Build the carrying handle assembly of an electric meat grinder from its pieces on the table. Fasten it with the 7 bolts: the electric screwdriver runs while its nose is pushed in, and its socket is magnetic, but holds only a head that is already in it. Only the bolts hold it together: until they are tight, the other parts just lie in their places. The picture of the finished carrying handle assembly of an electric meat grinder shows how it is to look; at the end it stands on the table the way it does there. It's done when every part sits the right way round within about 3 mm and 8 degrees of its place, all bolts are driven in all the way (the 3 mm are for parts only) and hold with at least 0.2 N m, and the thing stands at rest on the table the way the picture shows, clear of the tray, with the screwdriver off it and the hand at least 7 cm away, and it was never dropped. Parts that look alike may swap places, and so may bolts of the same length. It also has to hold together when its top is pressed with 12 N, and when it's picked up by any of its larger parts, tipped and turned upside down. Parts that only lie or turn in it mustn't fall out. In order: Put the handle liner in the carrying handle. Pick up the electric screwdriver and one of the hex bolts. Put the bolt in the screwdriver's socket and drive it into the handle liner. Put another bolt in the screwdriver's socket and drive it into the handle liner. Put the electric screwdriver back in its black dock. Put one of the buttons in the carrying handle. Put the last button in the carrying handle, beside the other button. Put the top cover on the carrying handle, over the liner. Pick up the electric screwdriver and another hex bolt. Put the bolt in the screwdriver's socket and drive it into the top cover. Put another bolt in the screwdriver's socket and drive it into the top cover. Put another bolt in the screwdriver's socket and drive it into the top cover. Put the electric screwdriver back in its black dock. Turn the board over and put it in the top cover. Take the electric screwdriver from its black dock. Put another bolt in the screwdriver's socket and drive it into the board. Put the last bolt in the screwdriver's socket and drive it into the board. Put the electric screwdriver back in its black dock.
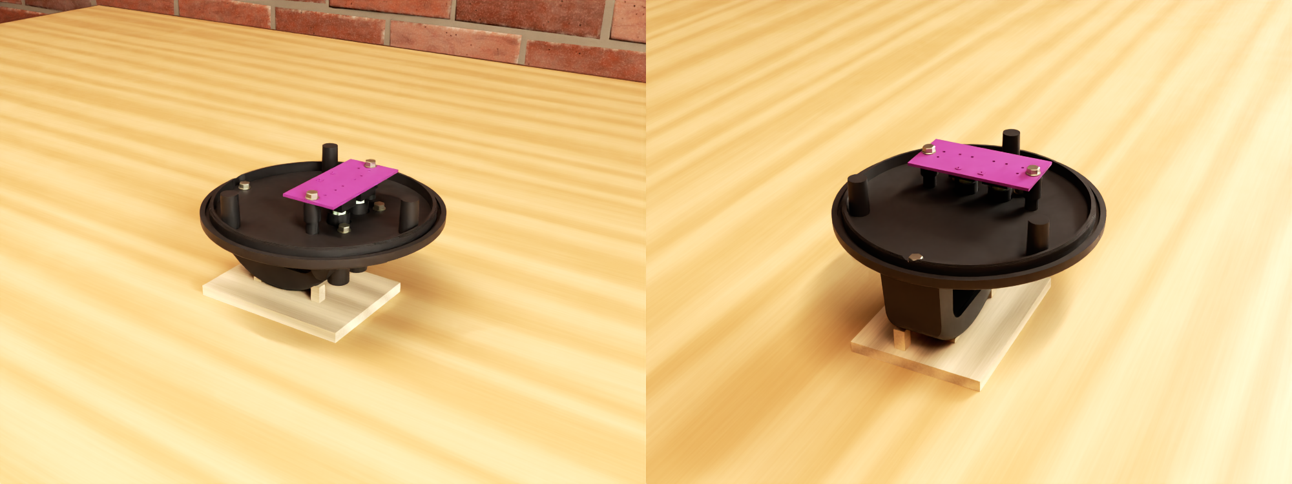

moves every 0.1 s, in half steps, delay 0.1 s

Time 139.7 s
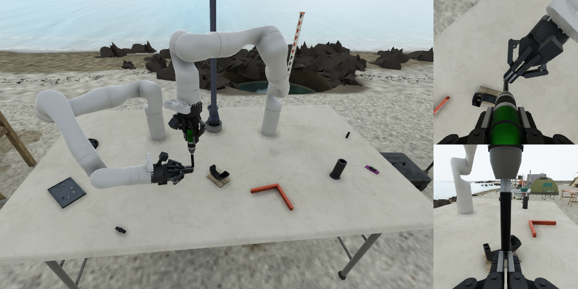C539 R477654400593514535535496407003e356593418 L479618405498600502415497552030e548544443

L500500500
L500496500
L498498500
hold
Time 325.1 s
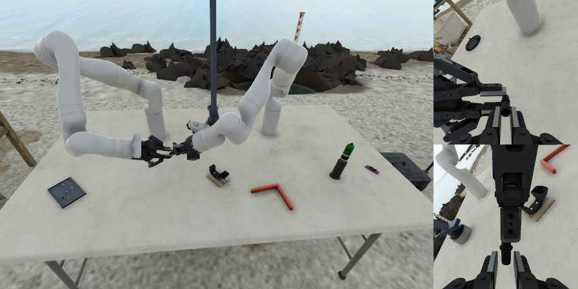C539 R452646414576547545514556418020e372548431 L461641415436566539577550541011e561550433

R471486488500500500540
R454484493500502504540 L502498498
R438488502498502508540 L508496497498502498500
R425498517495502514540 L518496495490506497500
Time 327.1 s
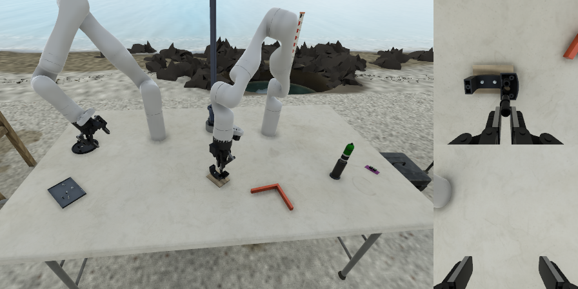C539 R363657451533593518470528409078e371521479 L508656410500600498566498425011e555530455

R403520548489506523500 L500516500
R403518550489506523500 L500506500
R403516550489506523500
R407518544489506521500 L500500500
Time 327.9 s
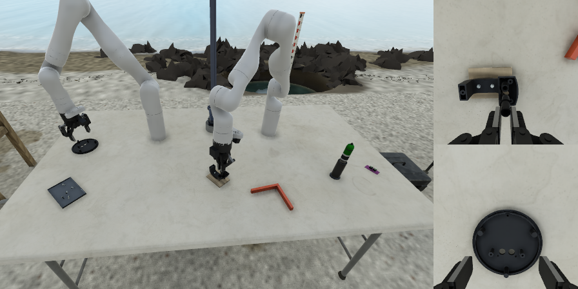C539 R325666470506600501458503410078e365522494 L508659411501600497565497424011e554531454

R486536505498502504500
R494528502
R500518500500500502500
R500506498
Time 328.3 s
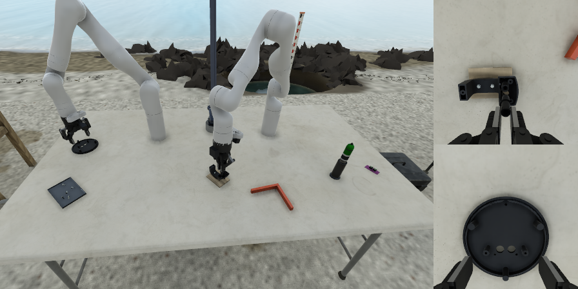C539 R321673472503600500456501410078e359526495 L508659411501600497565497424011e554531454

hold
hold
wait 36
L500504500
L500508500
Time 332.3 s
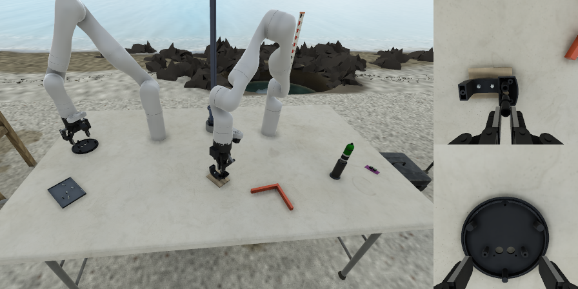C539 R321673471502600500457501410078e359526494 L508659411501600497565497424011e554531454

L500512500
L498514500
L498514500
L500512502
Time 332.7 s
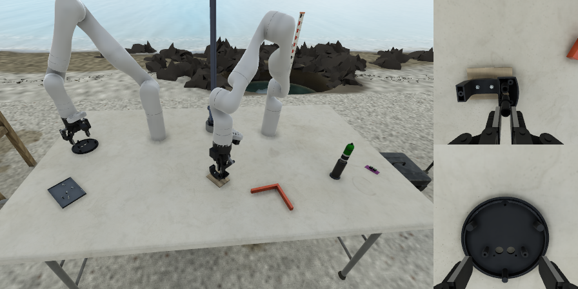C539 R321673472502600500457501410078e359526494 L508662411501600497565497424011e553533453

L502508500
L500508500
hold
L500502500
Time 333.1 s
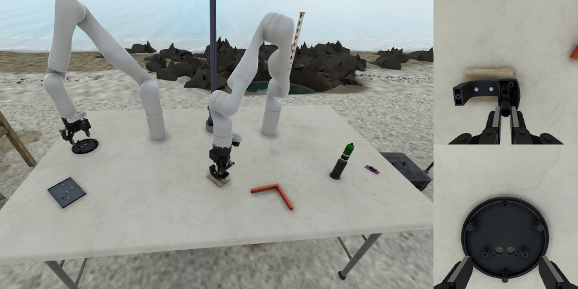C539 R321673472502600500457501410078e359526494 L508664411502600497565497424011e553533452

hold
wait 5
L500502500
L500504500
L500508500
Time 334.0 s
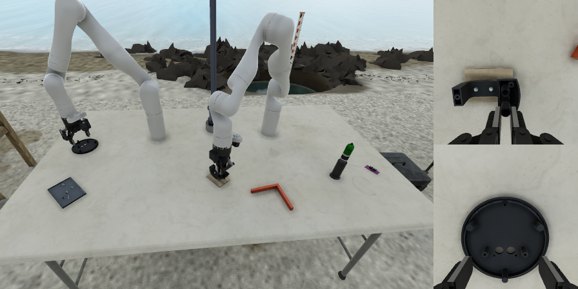C539 R321673472502600500457501410078e359526494 L508664411501600497565497424011e552533452

L500510500
L500512500
L500512500500498500500
L500512500500496500500
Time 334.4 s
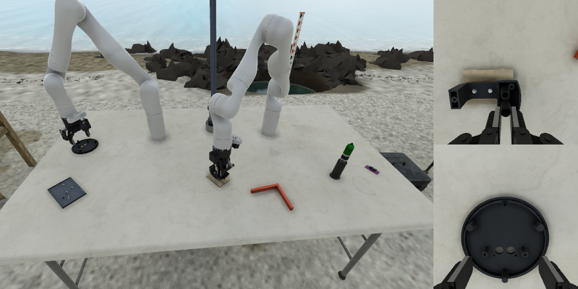C539 R321673471502600500457501410078e359526494 L508666411502600497565497424011e552534451

L500510500500496500500
L500508500500496500500
hold
hold
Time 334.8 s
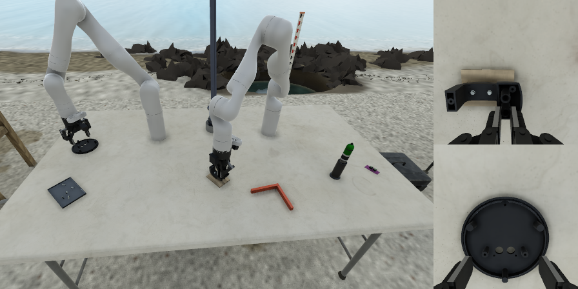C539 R321673471502600500457501410078e359526494 L508668410502600497568497426011e551535451

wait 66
R500502500 L500502500500500500515
R500508500 L500502500500500500509
R500514500 L500500500
R502520502 L500496502
R500524502 L500490500
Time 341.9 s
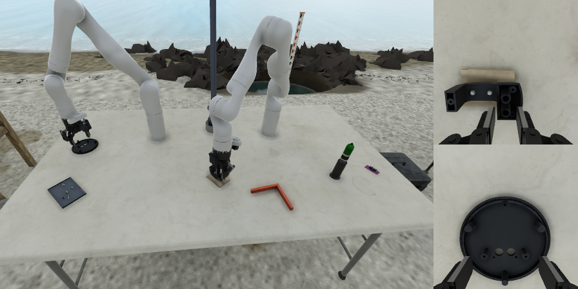C539 R321675472502600500457501410078e358527494 L508669411502600498568497426025e551535451

R500520500 L500478500
R500512500500500498460 L502468498
R500504500500500500460 L508456499
R500502500500500500460 L522452501500500500532
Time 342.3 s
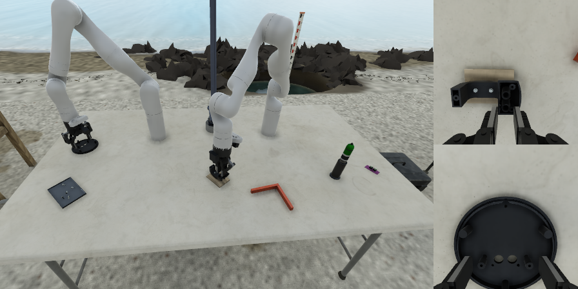C539 R321679472503600500457501410078e355530493 L508664411502600497567497426020e552533452

L540452504500502500500
R500500500500500500490 L558456508
R500500500500502500490 L578464507500502500500
R500500500500500500490 L592470508500502500500
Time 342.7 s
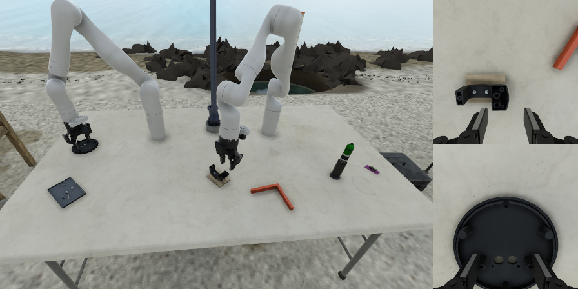C539 R321679472503600500457501410063e355530493 L519653412502600497567497425052e563525460

R500500500500500500500 L600476510502504500500
L600478510
L604482510500502500500
L604480510500504500500
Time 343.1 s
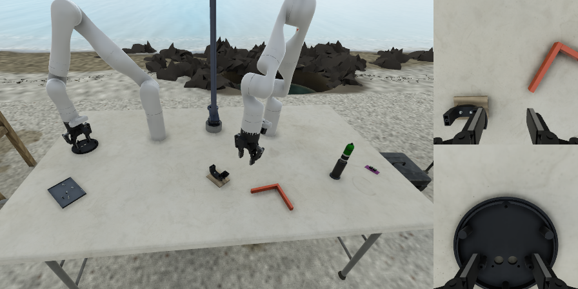C539 R321679472503600500456501410063e355530493 L540648414501600497565497424052e576518468

L604478510
L602478508502502498500
L602478508500502498500
L602478510500504500500
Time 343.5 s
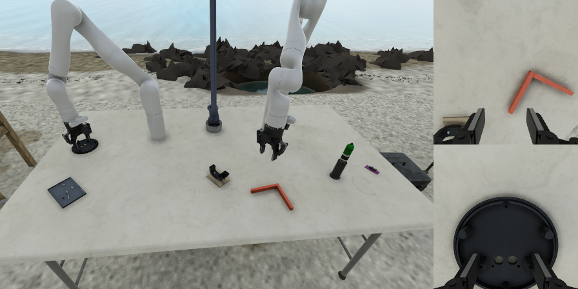C539 R321679472503600500456501410063e355530493 L562643416501600497563497422052e585514476

L602478510
L602480510502502500500
L602480508502504498500
L602480508
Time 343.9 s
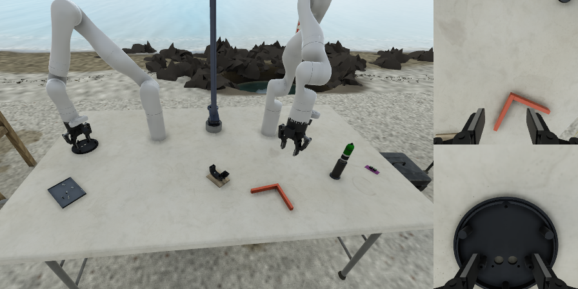C539 R321679472503600500456501410063e355530493 L582639418501600497561497421052e591513482

L602478508500502500500
L604480510500502500500
L602480508500504500500
L602480508
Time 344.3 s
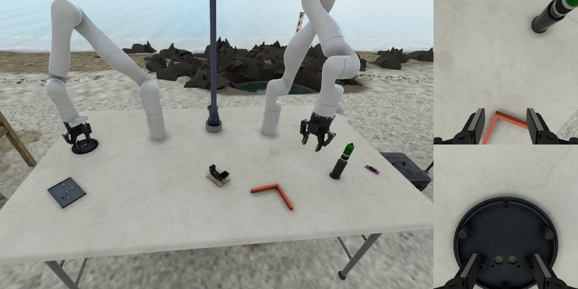C539 R321679472503600500456501410063e355530493 L606634421501600497559497419052e597512487

L604478508500502500500
L602478510502502500500
L600480508502504500500
L594486508
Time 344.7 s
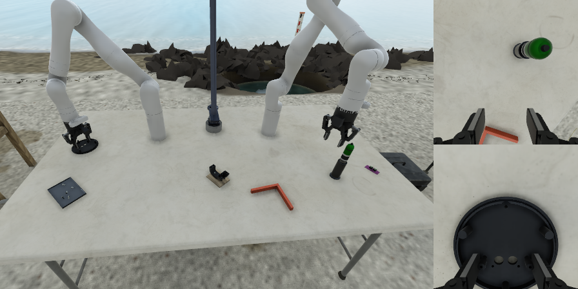C539 R321679472503600500456501410063e355530493 L628629423501600497557497418052e604513487

L580496507500502498500
L562506508
L544514505
L528516504500500500500
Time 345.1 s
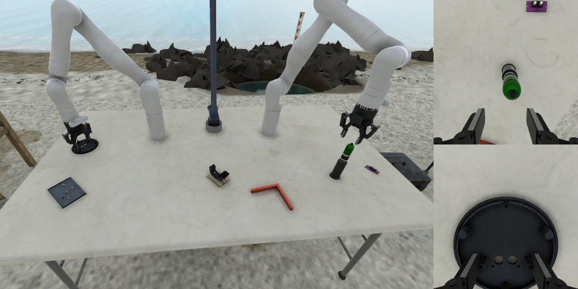C539 R321679472503600500456501410063e355530493 L643628424501600497556497417052e608514486

L510516501
L504510500
hold
hold
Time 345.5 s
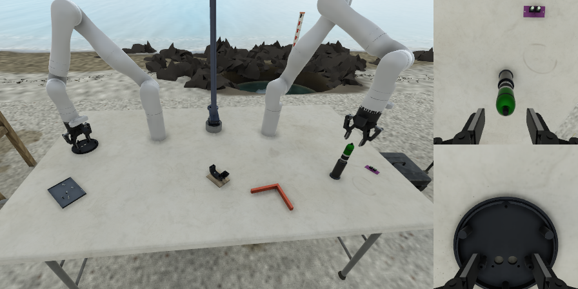C539 R321679472503600500456501410063e355530493 L647632425501600497556497417052e611515485

hold
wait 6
R500496500
R500492500
R500482500
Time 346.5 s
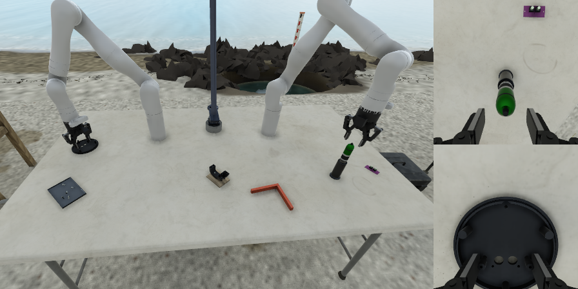C539 R322679472503600500456501410063e355529493 L647632425501600497556497417052e611515485

R502470498500498500500
R515462491500492500500 L500502500
R529462484500484500500
R550468475500476500500
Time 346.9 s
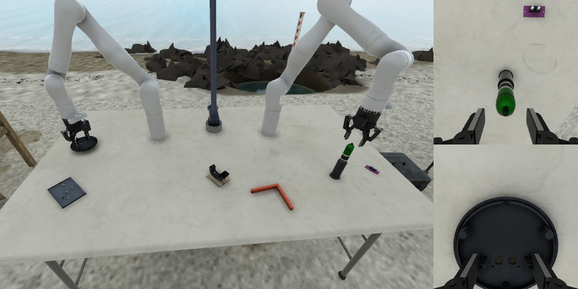C539 R324672470503600500460501408063e362524494 L647632425501600497556497417052e611515485

R566474466500468500500
R583482457500460498500
R591486454500456500500
R595492452500454498500
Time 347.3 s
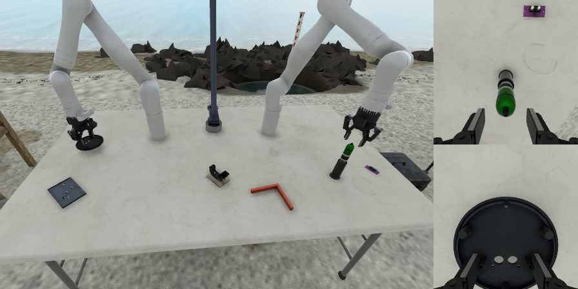C539 R337667464503600500481501402063e369520493 L647632425501600497556497417052e611515485

R595494452500454500500
R595494452500454498500
R595494450500454498500
R595494452498454500500
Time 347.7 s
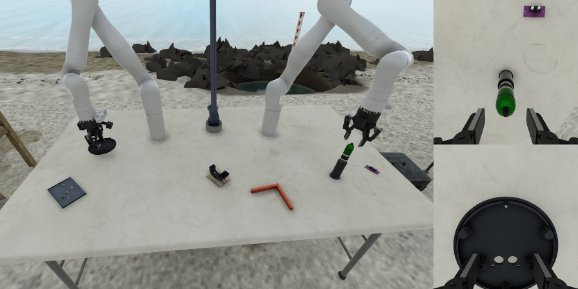C539 R359666454503600501516501401063e378516488 L647632425501600497556497417052e611515485

R595494454498454500500
R595492454500454498500
R595492452500454498500
R595494452500452498500
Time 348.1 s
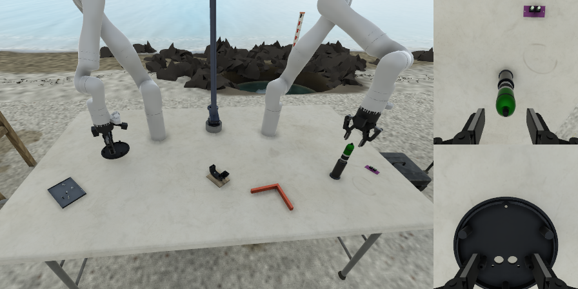C539 R381664444502600502548501413063e385514482 L647632425501600497556497417052e611515485

R597496452500452498500
R595496452500454498500e531502456
R595494452498454500500
R593492450498454500500
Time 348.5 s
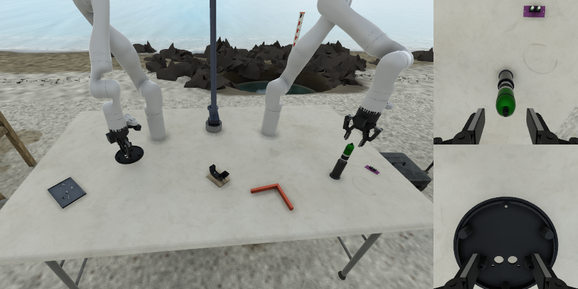C539 R406663434501600503579501438063e394514471 L647632425501600497556497417052e611515485

R595492452500454498500
R595492452500454498500
R595494452500454500500
R595494452500454500500
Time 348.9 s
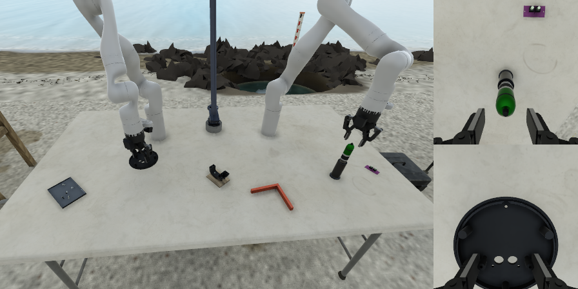C539 R424661426501600503594500465063e397516463 L647632425501600497556497417052e611515485

R595494452500454500500
R597494452500454500500
R597494454500454500500
R597492454500454500500
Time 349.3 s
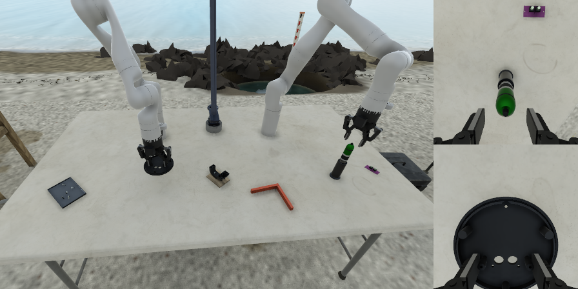C539 R448660415499600503600501504063e404523446 L647632425501600497556497417052e611515485

R595494452500454500500
R595494450500454500500
R595492452498452500500
R593492452498454500500
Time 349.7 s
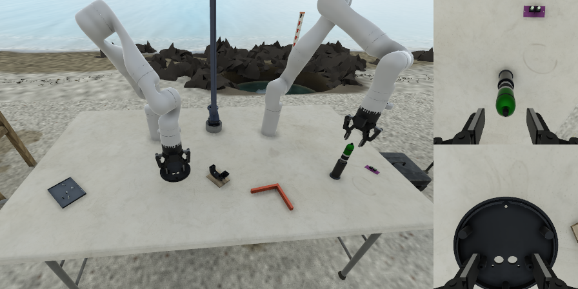C539 R466659408498600503594501534063e410529436 L647632425501600497556497417052e611515485

R591494456500456500500
R579496461500462500500
R566496468498470500500
R546498475498480498500
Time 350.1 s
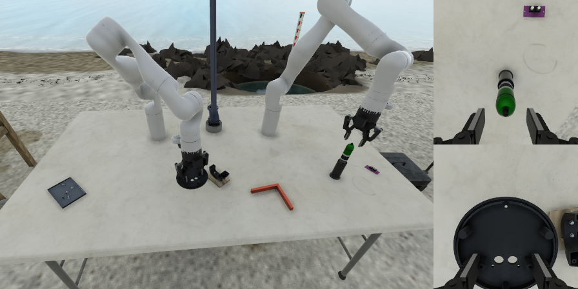C539 R486657399497600502576500565063e422540423 L647632425501600497555497417052e611515485

R527500484500486498500
R512500493
hold
R500498500498500500500
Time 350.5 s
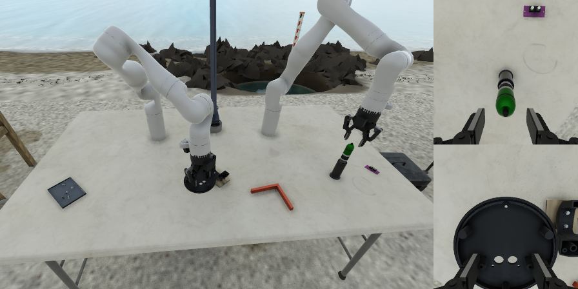C539 R491657396498600502570500571063e424543421 L647632425501600497555497417052e611515485

R498500500
hold
hold
hold
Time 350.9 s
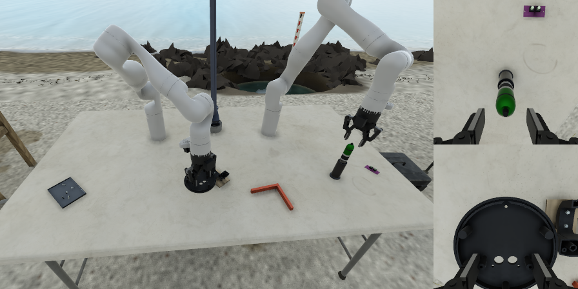C539 R491657396498600501570501571063e424542421 L647632425501600497556497417052e611515485

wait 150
R508500504
R515500513
R528502526
R538504536
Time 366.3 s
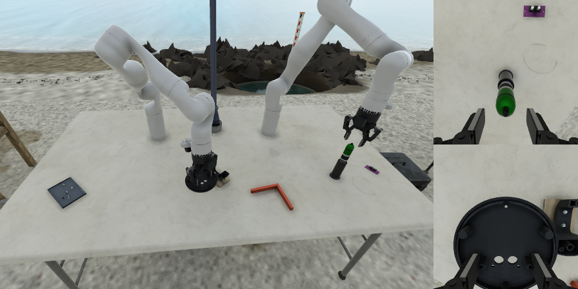C539 R493657397498600501570500571063e425542421 L647632425501600497556497417052e611515485

R549506545500498502500
R551506547
R553506547
R551506547
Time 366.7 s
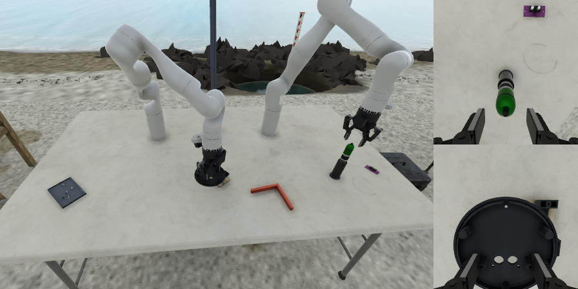C539 R503659407497600501570501572063e436542423 L647632425501600497555497417052e611515485

R544508541
R532512532
R519516517
R509516509
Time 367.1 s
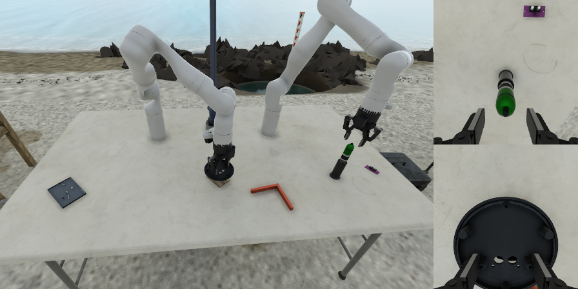C539 R512661415497600501570501572063e443543424 L647632425501600497556497417052e611515485

R502512502
R502508502
R500504500
hold
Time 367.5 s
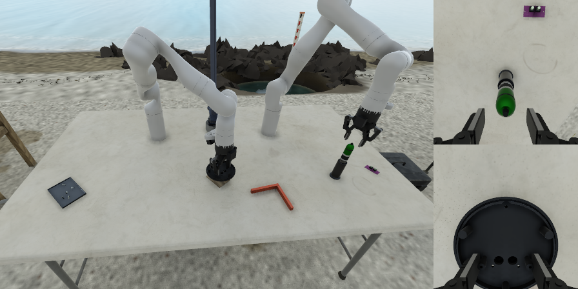C539 R513663416497600501570501572063e444544424 L647632425501600497556497417052e611515485

hold
hold
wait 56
R500500500502500500500
R500500500502500498500
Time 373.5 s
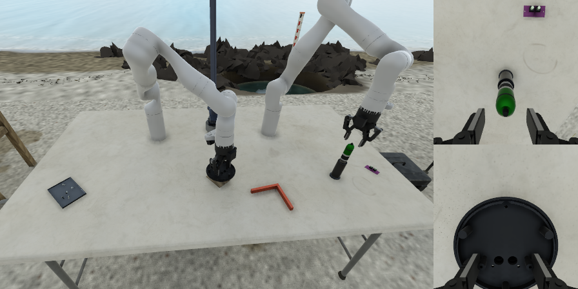C539 R512663416497600501570501572063e444544423 L647632425501600497556497417052e611515485

R498500500502500496500
R498498500502500498500
R500498500
R502502500
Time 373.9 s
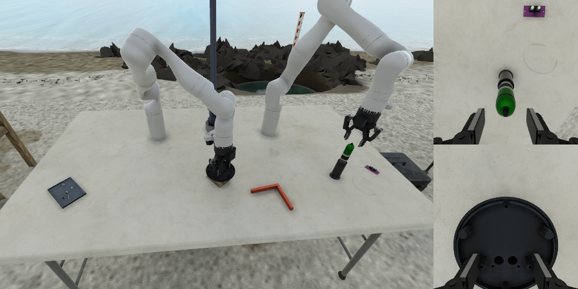C539 R512663416498600503570499572063e442544423 L647632425501600497556497417052e611515485

R500506500
R500504500
R500504500
hold
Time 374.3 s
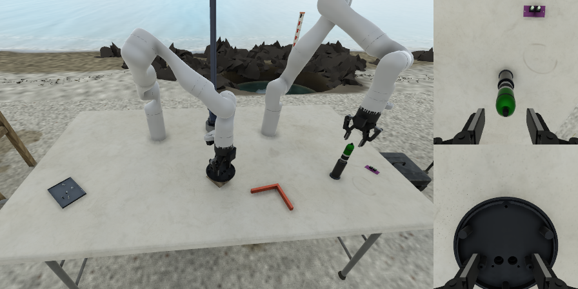C539 R512663416498600503570499572063e443544423 L647632425501600497556497417052e611515485

hold
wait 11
R500500500
R500498500
hold
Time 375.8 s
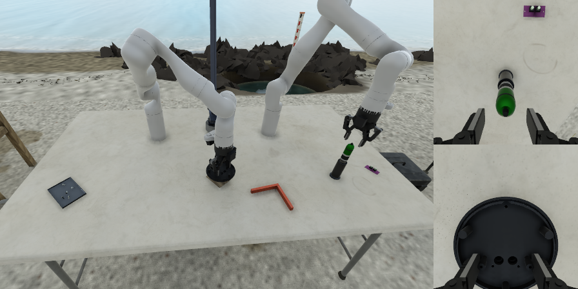C539 R512663416498600503570499572063e443544423 L647632425501600497556497417052e611515485

hold
R500498500
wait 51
R500500500498500502500
R500500500496498504500
